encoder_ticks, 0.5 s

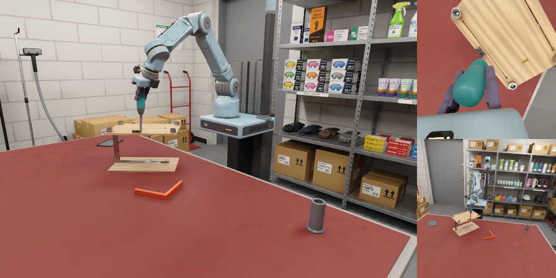R joints -11 36 4 86 -47 66 -97, 643 65 326, 17 -34 -92, -94 -33 -5, 34. Torso joints 589. Base. Camera 1227 1086 450, -66 -70 -26, -73 68 1
1921,2462,2089,3025,1509,2800,944,34,589,0,0,2048

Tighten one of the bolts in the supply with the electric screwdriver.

1940,2487,2100,2967,1525,2862,870,0,589,0,0,2048
